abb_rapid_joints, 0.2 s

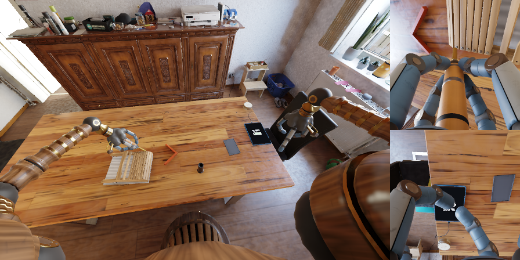R joints 92 83 -101 104 80 -81 -32, 518 -631 319, 0 -1 -100, 70 71 0, 9, tips 0 -15 163, 146 0 158, 0 14 163, -146 0 158. L joints 66 65 -101 85 92 -68 -36, 667 337 178, 1 -46 -89, -63 69 -37, 23, tips 0 21 179, 23 0 179, 0 -22 179, -20 0 178. Torso joints 515. Base. Camera 111 -11 993, 61 -9 -79, -14 -99 0
T_ROB_R: MoveAbsJ [91.8,83.1,-100.6,104.0,80.3,-81.0,-31.7], vmax, fine, tool0;
T_ROB_R: g_MoveTo 9.4;
T_ROB_R: Set_thumb [0.0,-14.6,163.3];
T_ROB_R: Set_index [145.8,0.0,157.5];
T_ROB_R: Set_middle [0.4,14.4,162.8];
T_ROB_R: Set_ring [-145.7,0.1,157.8];
T_ROB_L: MoveAbsJ [66.3,64.7,-100.8,84.6,92.3,-68.0,-35.8], vmax, fine, tool0;
T_ROB_L: g_MoveTo 23.3;
T_ROB_L: Set_thumb [0.0,21.2,178.7];
T_ROB_L: Set_index [23.0,-0.5,178.8];
T_ROB_L: Set_middle [-0.4,-21.7,178.8];
T_ROB_L: Set_ring [-20.1,0.3,178.1];
Set_torso [515.2];
Set_base [0.0,0.0,0.0];

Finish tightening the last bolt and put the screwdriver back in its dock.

T_ROB_R: g_MoveTo 9.7;
T_ROB_R: Set_index [145.4,0.0,157.8];
T_ROB_R: Set_middle [0.4,14.7,163.0];
T_ROB_R: Set_ring [-145.6,0.1,157.9];
T_ROB_L: MoveAbsJ [65.7,67.3,-101.8,87.7,89.2,-68.7,-30.6], vmax, fine, tool0;
T_ROB_L: g_MoveTo 8.3;
T_ROB_L: Set_thumb [0.0,-0.9,165.0];
T_ROB_L: Set_index [-8.9,-0.3,158.2];
T_ROB_L: Set_middle [1.2,10.2,158.7];
T_ROB_L: Set_ring [9.2,0.4,158.6];
